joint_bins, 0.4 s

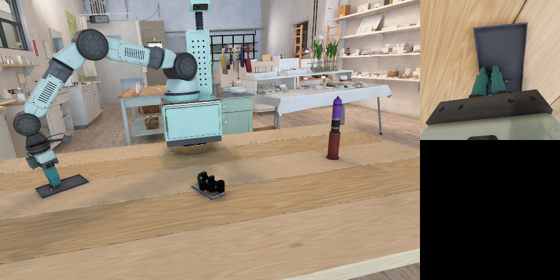R joints 61 70 -5 72 4 47 -16, 231 -529 18, -10 12 -99, 77 63 0, 13. Camera 1149 -133 392, -94 18 -29, 20 98 -6

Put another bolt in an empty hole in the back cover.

128 128 128 128 128 128 128 22
